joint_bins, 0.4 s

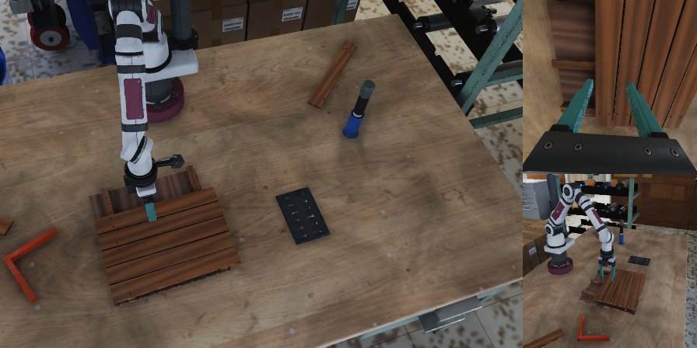R joints 14 34 106 -12 46 64, 386 -96 84, 1 0 -100, 100 0 1, 55. Camera 1003 -117 1210, -47 24 -85, 32 94 8

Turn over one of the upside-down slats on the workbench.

161 141 93 123 149 115 175
